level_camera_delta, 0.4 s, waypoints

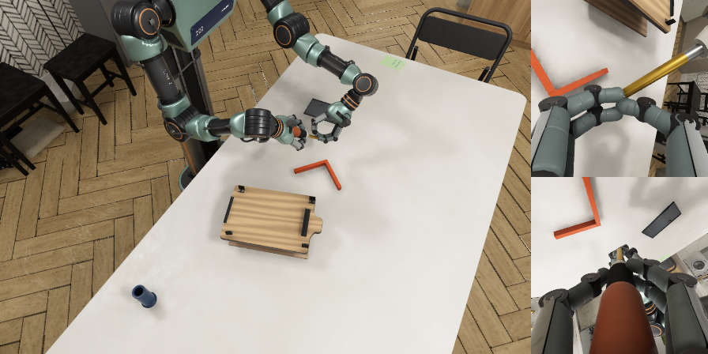R 68 857 733, 53 72 44, -29 -33 90, 18, tips 0 -18 145, 12 15 145, -12 18 146. L 130 944 790, -65 69 -33, -76 -63 17, 0, tips 0 5 129, 12 -4 130, -12 -3 130. Base. Camera 1088, -4 83 56, 100 5 0

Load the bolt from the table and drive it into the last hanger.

R500500503542558534485t500531483i500479491m500472487 L500500500500500500501t500498499i500503498m500502499 B500500500
